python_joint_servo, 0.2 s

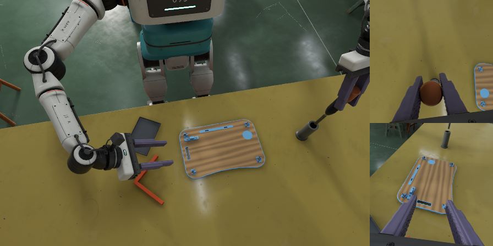R joints 83 37 -93 59 -36 75 -90, 555 -114 143, -13 80 -59, 99 17 0, 60. L joints 130 66 -115 91 -86 83 -147, 534 436 278, 36 6 -93, 17 -98 0, 34. Torso joints 309. Base. Camera 806 -93 871, -43 7 -90, 16 99 0
right.servo_j([1.453, 0.653, -1.623, 1.034, -0.630, 1.307, -1.572])
right.gripper.move(0.060)
left.servo_j([2.262, 1.157, -2.015, 1.594, -1.500, 1.451, -2.572])
left.gripper.move(0.034)
torso.move(0.309)
base.move(0.000, 0.000, 0.000)

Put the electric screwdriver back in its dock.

right.servo_j([1.453, 0.653, -1.623, 1.035, -0.630, 1.306, -1.572])
left.servo_j([2.249, 1.169, -2.017, 1.607, -1.511, 1.437, -2.568])
left.gripper.move(0.025)
